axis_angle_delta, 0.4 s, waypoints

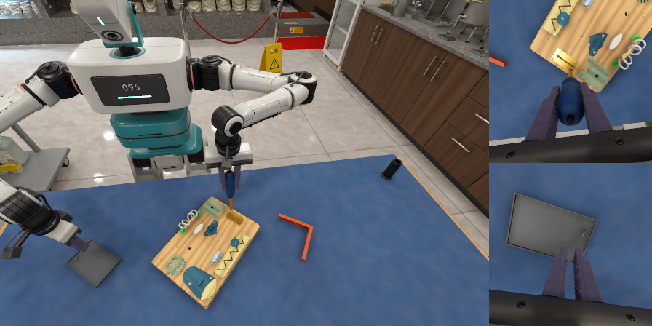R 447 -225 56, -5 0 -100, -45 -89 2, 12. L 365 269 187, 0 0 -100, 2 -100 0, 32. Base. Camera 801 238 768, -67 12 -73, 15 99 2

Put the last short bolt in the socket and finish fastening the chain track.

right position: 0.7 -2.0 -1.5; rotation: -0.62 0.08 -0.78 11.3
left position: 0.0 0.0 0.1; rotation: 0.99 -0.14 0.09 0.1; gripper: 2.3
base: 0.0 0.0 0.0
